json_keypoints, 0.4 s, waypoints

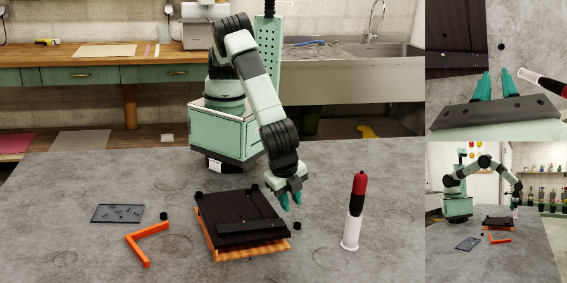R 309 424 140, -36 1 -93, -84 43 33, 26. Camera 1141 840 712, -71 -58 -40, -63 78 0
{"arm": {"points": [352.4, 422.9, 251.8, 328.4, 414.5, 132.3, 289.8, 434.0, 147.4]}}

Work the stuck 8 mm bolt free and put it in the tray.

{"arm": {"points": [334.1, 390.6, 216.5, 350.3, 376.8, 96.2, 313.2, 403.6, 96.8]}}
